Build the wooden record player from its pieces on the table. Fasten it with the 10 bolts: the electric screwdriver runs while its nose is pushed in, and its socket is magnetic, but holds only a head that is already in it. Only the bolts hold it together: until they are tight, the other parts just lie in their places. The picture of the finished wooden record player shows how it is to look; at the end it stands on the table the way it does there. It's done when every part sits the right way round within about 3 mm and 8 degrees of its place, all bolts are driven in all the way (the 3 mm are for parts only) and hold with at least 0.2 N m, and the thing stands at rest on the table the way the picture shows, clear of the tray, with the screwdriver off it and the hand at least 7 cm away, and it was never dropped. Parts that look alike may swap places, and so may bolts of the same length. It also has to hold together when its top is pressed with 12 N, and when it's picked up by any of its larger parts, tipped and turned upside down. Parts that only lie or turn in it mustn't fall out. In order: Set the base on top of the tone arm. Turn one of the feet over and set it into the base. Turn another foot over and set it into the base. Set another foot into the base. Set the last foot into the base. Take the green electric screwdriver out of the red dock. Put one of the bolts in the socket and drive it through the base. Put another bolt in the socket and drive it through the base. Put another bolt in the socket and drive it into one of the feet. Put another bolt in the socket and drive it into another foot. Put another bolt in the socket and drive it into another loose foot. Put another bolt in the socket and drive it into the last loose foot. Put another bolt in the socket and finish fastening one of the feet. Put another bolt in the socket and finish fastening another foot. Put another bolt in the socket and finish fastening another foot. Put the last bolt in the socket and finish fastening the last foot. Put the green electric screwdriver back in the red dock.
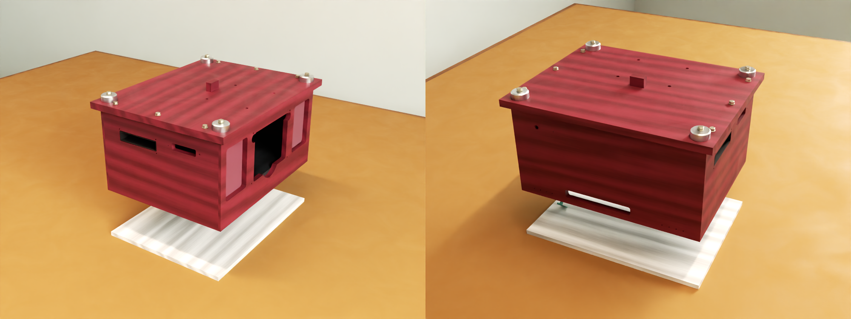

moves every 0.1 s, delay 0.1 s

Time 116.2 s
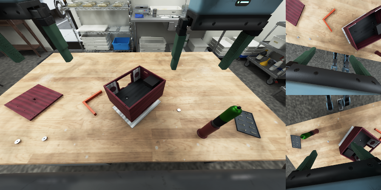C550 R529537302500600499400500499110e596517288 L435534306500600500600500502110e376515271

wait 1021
R500495500 L500495500
R500488499e500488498 L500487499e500488498
R500480499501500500500e500479496 L500480499501500500500e500479496
R500474499e500473495 L500474499e500473496
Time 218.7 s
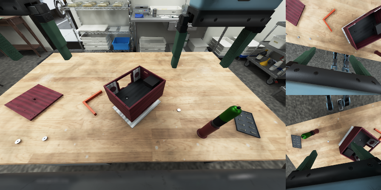C551 R529536302500600499400500499110e595517288 L435533306500600500600500502110e376514271

R500471499e500470495 L500471499e501470496
R500468499e500467494 L500468499e501467495
R500467499501500500500e500466493 L500467499501500500500e501466495
R500469499e500468493 L500469499e501468496
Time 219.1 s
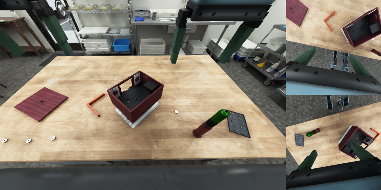C551 R529534305500600500400500499110e595515289 L435531309500600501600500502110e377513272

R500474500500500500500e499472494 L500474500e501472497
R500481502e499479495 L500481501499500500500e501478498
R500490502499500500500 L500490503
R500499503 L500499503499500500500
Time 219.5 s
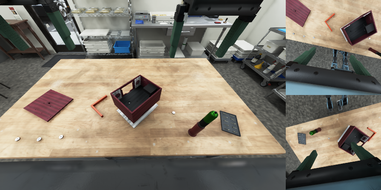C550 R529534311500600501400500499110e594515292 L435531315500600501600500502110e378513276

R500503502499500500500 L500503502
L500498500500500500500
R500498499500500500500
hold
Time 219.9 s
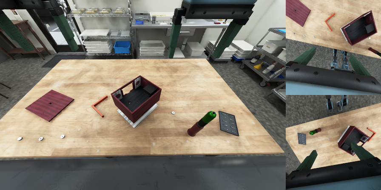C551 R529535312500600499400500499110e594516292 L435532316500600500600500502110e379513277

hold
hold
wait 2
B499501498
B498506492
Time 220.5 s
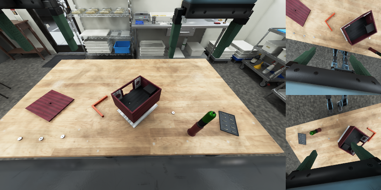C550 R529535312500600499400500499110e594516292 L435532316500600500600500502110e379513277

B496514483
B494521473
B492527466
B490531461
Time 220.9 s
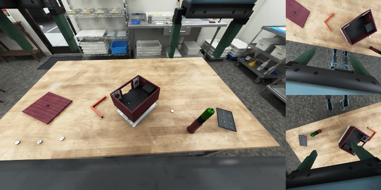C551 R529535312500600499400500499110e593516292 L435532316500600500600500502110e379513276

B490533458
B490533457
B491531459
B492527464
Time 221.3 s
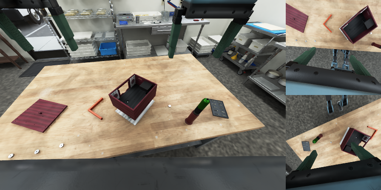C550 R529535312500600500400500499110e594516293 L435532316500600500600500502110e379513277

B493523471
B495516479
B497509488
hold
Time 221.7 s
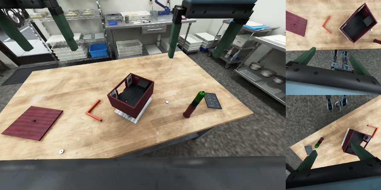C550 R529535312500600500400500499110e594516293 L435532316500600500600500502110e380513277

hold
hold
hold
hold
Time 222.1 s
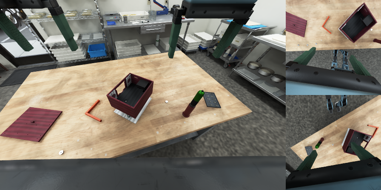C551 R529535312500600499400500499110e594516292 L435532316500600500600500502110e379513277

hold
hold
hold
hold
hold
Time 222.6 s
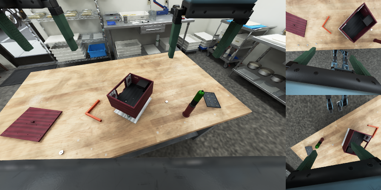C550 R529535312500600499400500499110e594516292 L435532316500600500600500502110e379513277

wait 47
R504501500 L495502500500503500500
R510502500e510498494 L489504500500506500500e493499492
R521504500e521495486 L479509501500512500500e486498484
R531507498e530494478 L469513500500518500500e480501479
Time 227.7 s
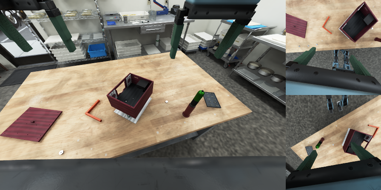C551 R531535312500600499400500499110e596515291 L433533316500600500600500498110e377513275

R539513497e537495471 L460517500500522500500e476505474
R544518499e538498467 L454521500500524500500
R546519499e537507469 L451522500500523500500e475520476
R546520498 L452523499500520500489
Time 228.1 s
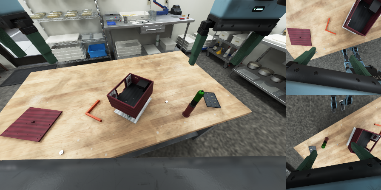C550 R547541311500600500400500499110e611514280 L416540316500600500594500467110e367516265

R545522498 L457520499501517501500
R543527499 L463520500500514501464
R540528499 L469516501500512500500
R537531498e522520473 L471517501500511500463
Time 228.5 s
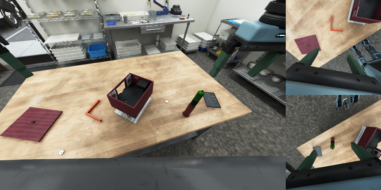C550 R566551311500600500400499499110e625523269 L397549316500600500582500443085e359526256

R534534498 L470517501500511501500e492510487
R530536499e516520477 L469517500500511501467
R524536500 L469515499501510500500e493507485
R518540500 L469520498499510500500
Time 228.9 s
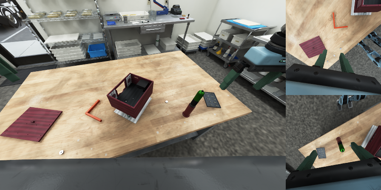C550 R581565310499600500400499499110e633531257 L384556316500600501571500430034e356531250

R510526501 L466518499501511500500
R505519500 L461528499500513500500
R502508500 L459529500500514501500
L461530502500514501500
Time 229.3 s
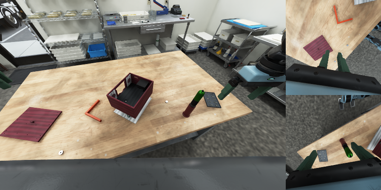C550 R586578310500600499400500499110e636536253 L369565315501600500558500419026e352535244

R500501500 L463532502500515500500
L463534502500515500500
L464536501500515501500
L466537500501514501500
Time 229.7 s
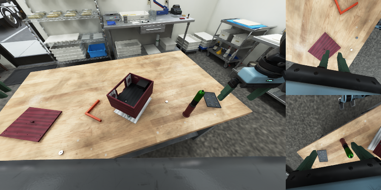C550 R587578310500600500400500499110e636537253 L353579316501600499539499408026e351540240

L467537499501514500500
L467536499500515500500e500503501
L469538500500516500500
R500500501 L472541502501516500500
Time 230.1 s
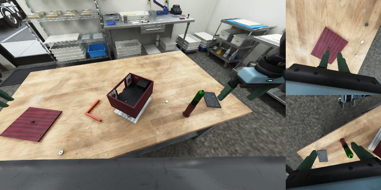C551 R586579310500600500400500499110e636537253 L338596315500600499518499402026e351543240

L474546501500515501500
L477546500501514501500
L481548500501511500500
L484550500500506500500
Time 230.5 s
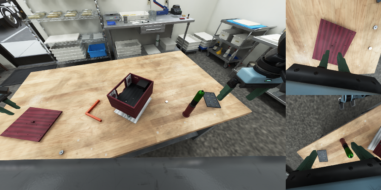C551 R586579310500600500400500499110e636537253 L326615316500600499495499400026e352547245

L488548501500503500500e508514520
L492544502501502500500
L495532502501502501500
L497519501
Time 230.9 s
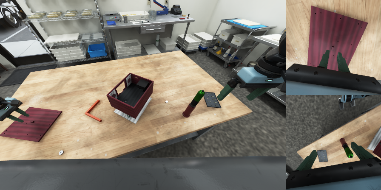C551 R586578310500600499400500499110e636537253 L320635315501600499489499401026e355553253

L498508500
L499503500
hold
hold
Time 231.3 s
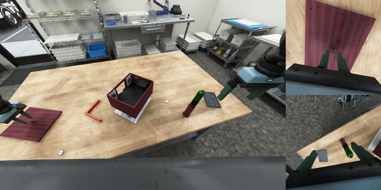C550 R586578310500600500400500499110e636537253 L319641316500600500487500401026e357556255

hold
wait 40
L501504500
L502510501500501499494
L502513502
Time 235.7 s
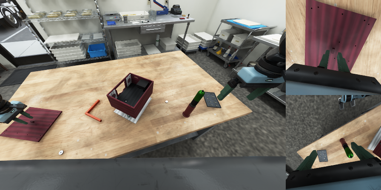C550 R586578310500600500400500499110e636537253 L319641316500600500488500401026e357556255

L500514501
L499509499
L500503499
L500500500
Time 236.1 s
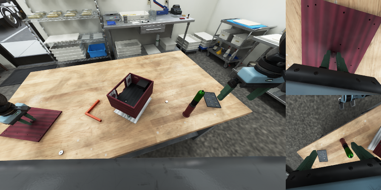C551 R586578310500600500400500499110e636537253 L320647316501600500487500401020e359559258

hold
hold
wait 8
L500500500500500500480
hold
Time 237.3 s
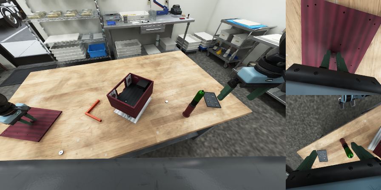C550 R586578310500600500400500499110e636537253 L320647316501600500487500401020e358559258

hold
hold
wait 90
L500498500
L500493500
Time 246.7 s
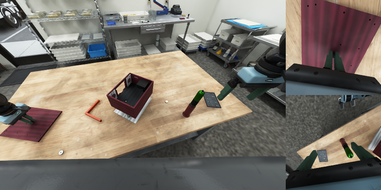C550 R586578310500600500400500499110e636537253 L320647316501600500487500401008e359559258

L502484500
L506470501500502500500
L511460502500504500500e491477484
L516455504500506500500
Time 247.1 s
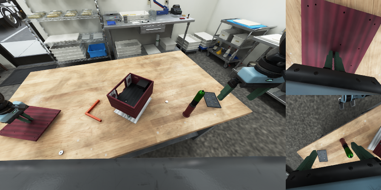C551 R587578310500600500400500499110e636537253 L321640316500600499485500401008e357555254

L522456505500509499500
L529461507500513499500
L534464508500516500500
L539466508500518500500
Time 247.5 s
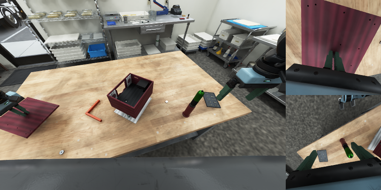C551 R587579311500600499400500499110e636537253 L330623319500600500472500404008e353548248

L541469508500518499500
L542473509500517499500
L543477510500517500500e502492506
Re500503500 L545481510500516500500
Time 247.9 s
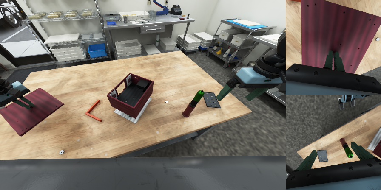C550 R586579311500600500400500499110e636537253 L347610322500600499448500415008e353545246

L546483509500515499500
L547485509500515499500e505493514
L547484511500515500500
L547486512500515500500
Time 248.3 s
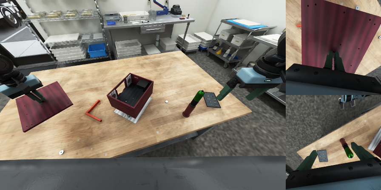C551 R587579310500600499400500499110e636537253 L367602326500600500429500430008e354542250

L547488513500514500500
L547488512500514500500
L547489511500514499500e514491524
L549492510500514499500
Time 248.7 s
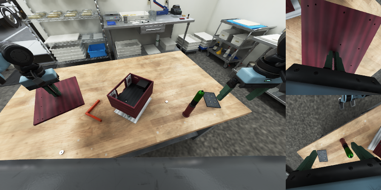C551 R586579310500600499400500499110e636537253 L387597332499600499415499447008e359540260

L550495510500514500500
L550497510500514500500e520495529
Re500503500 L550495512501514500500
L549495511500514500500
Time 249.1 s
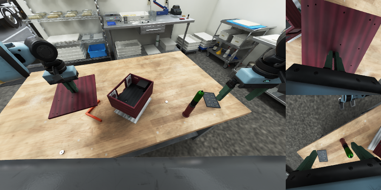C550 R586579310500600500400500499110e636537253 L409595336500600499406500466008e367536272

L550491512501514499500
L548502509499515500500
L548498511500516500500
L549498511500516500500
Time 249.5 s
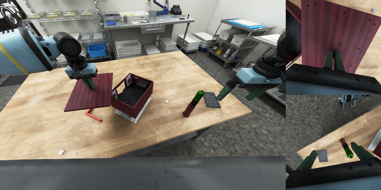C551 R586579310500600499400500499110e636538253 L430594341500600499401499488008e379535284

L548500510501516500500
L547500511501517499500
L546501512500519499500e538500520
L546504511500521500500
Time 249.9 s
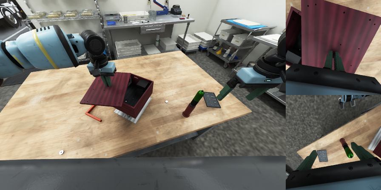C551 R586579310500600500400500499110e636538253 L451594346500600500401500513008e394536295

L545507510501520500500
L542508508501517500500
L534510506500513500500e532505509
L524507504500507499500
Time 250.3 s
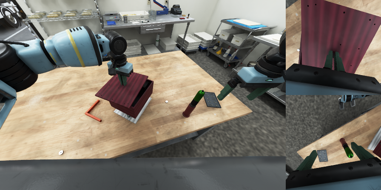C551 R586578310500600500400500499110e636537253 L470597350499600500409499541008e411537301

L513504502500503499500
L505501501
hold
hold
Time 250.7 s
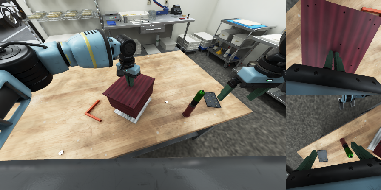C551 R586578310500600500400500499110e636537253 L477599351500600500412500548008e418538303

hold
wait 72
L501500500
L502501500
L502501500
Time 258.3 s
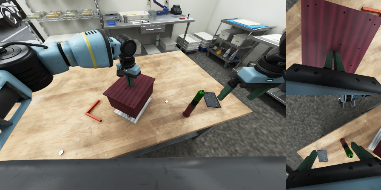C551 R586578310500600500400500499110e636537253 L478599351500600500412500548008e418539303

L501500501
L500501500
L500501499
L500501500
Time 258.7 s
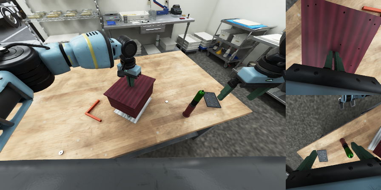C551 R586578310500600500400500499110e636537253 L478600352500600500412500548008e418539303

L501501500
hold
L500499500
hold
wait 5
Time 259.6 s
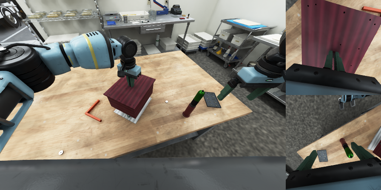C551 R586578310500600500400500499110e636537253 L478600352500600499412500548008e418539303

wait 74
L500500500500500500517
hold
hold
hold
hold
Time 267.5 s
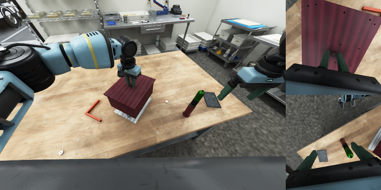C551 R586578310500600500400500499110e636537253 L478600352500600500412500548025e418539303

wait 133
L500499500
L500494499
L499488498
L492481492500497500500
L482477485500494501500
